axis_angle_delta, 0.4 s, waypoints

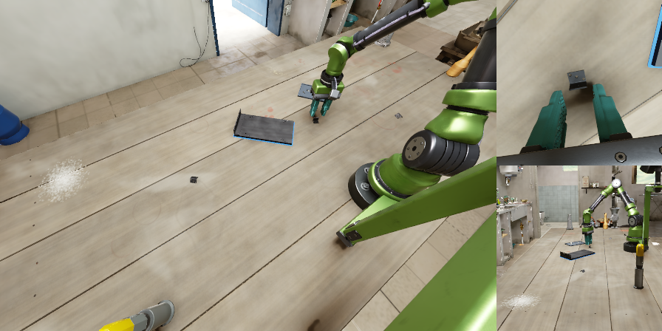R 345 -69 39, -5 3 -100, 51 86 0, 33. Camera 37 463 531, 43 -28 -85, -55 -84 0

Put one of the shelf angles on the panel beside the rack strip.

position: 0.0 0.0 -0.2; rotation: -0.49 -0.87 -0.04 1.4
